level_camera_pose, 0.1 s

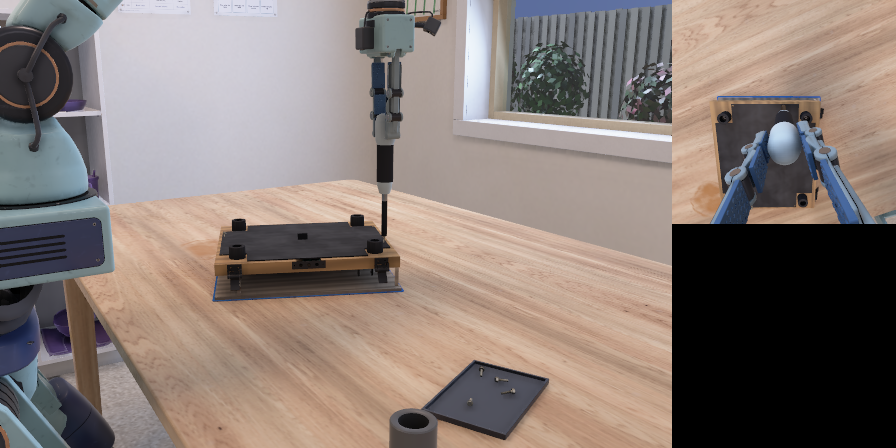R 86 104 1157, 1 100 -1, 38 -1 -92, 36. Base. Camera 375, 0 24 97, 100 1 0
R522526539501600499538499408036 B500500500

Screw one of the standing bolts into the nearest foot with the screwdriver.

R522521539501600499538499408026
